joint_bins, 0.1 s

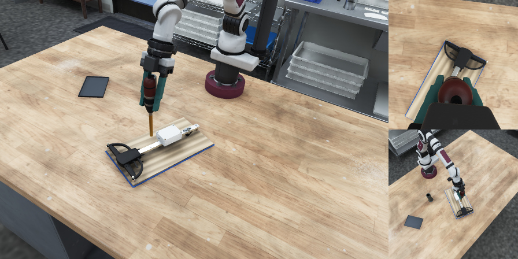R joints 3 27 93 -10 47 -18, 503 -24 962, 34 1 -94, 2 -100 0, 32. Camera 1030 378 1448, -68 -33 -66, -50 86 8

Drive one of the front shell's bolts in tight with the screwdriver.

125 142 106 123 138 129 71
